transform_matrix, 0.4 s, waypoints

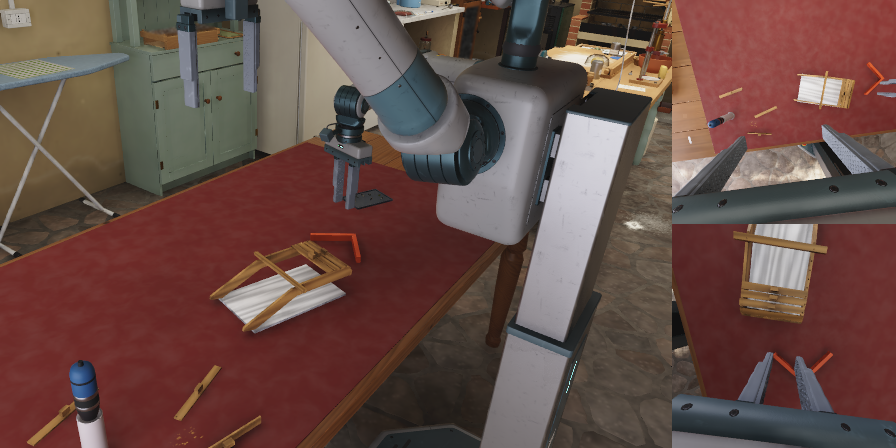R 461 -104 952, 0 0 -100, 96 -28 0, 37. L 438 348 1322, 0 0 -100, 0 -100 0, 128. Camera -262 1065 1594, 48 -75 -46, -82 -56 6
right matrix: 0.278 0.960 0.000 0.461 0.960 -0.278 0.003 -0.104 0.003 0.000 -1.000 0.952; gripper: 0.037
left matrix: 1.000 0.000 0.000 0.438 0.000 -1.000 0.003 0.348 0.000 -0.003 -1.000 1.322; gripper: 0.128

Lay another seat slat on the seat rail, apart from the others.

right matrix: 0.279 0.960 -0.003 0.471 0.960 -0.279 -0.004 -0.243 -0.004 -0.002 -1.000 0.987
left matrix: 1.000 0.001 0.000 0.438 0.001 -1.000 0.004 0.347 0.000 -0.004 -1.000 1.322
